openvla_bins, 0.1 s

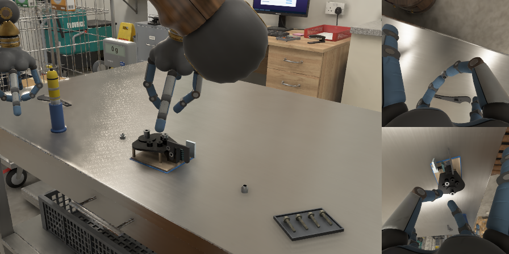R -56 -58 1042, -18 84 51, -98 -21 0, 24, tips 0 -22 179, 146 0 158, 0 22 179, -146 0 158. L -560 -85 1331, -1 93 38, -94 12 -32, 14, tips 0 16 162, 135 0 167, 0 -17 162, -136 0 166. Base. Camera 488, 1 -93 -37

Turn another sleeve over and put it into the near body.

130 121 125 133 125 133 31 128 128 128 128 128 128 128 128 128 128 128 128 128 112 122 128 128 128 15 128 128 128 128 128 128 128 128 128 127 128 127 128 128 128
